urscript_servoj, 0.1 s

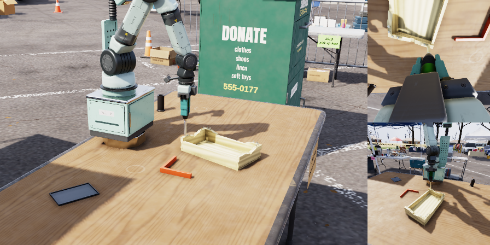R joints 19 26 34 141 -42 21 42, 296 24 179, 0 0 -100, 16 -99 0, 33. Camera 987 -1631 770, -37 87 -34, 92 39 2
servoj([0.3361, 0.4603, 0.5849, 2.4649, -0.7318, 0.3722, 0.7358])
rq_move(165)

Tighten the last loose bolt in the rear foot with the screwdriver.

servoj([0.3273, 0.4636, 0.5728, 2.4678, -0.7419, 0.3602, 0.7438])
rq_move(255)
